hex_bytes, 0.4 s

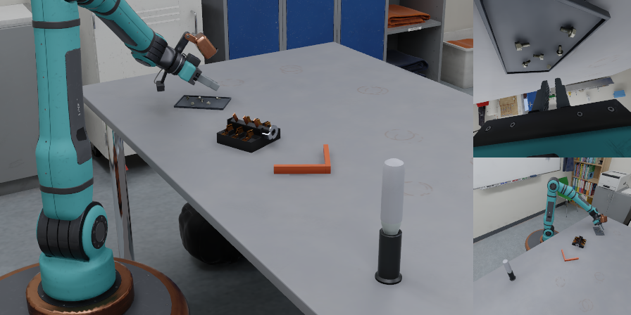R -91 714 2197, 77 58 24, -30 0 95, 13. Base. Camera 764, -1 40 92, 100 3 0

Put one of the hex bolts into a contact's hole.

87D80086B80E7EF806E0D800800800
